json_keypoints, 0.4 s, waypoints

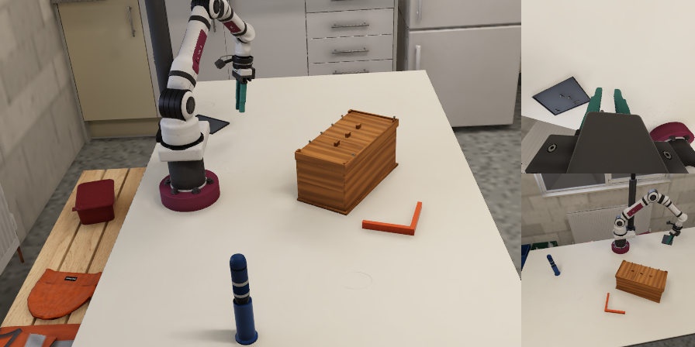R 119 402 94, -13 -13 -98, 43 -90 6, 22. Camera 363 -1603 975, -8 87 -49, 100 5 -8
{"arm": {"points": [134.6, 417.8, 212.4, 110.3, 421.5, 93.0, 128.7, 383.4, 95.6]}}

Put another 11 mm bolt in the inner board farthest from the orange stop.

{"arm": {"points": [36.2, 487.5, 157.9, -3.3, 471.5, 43.7, 28.9, 444.0, 44.3]}}
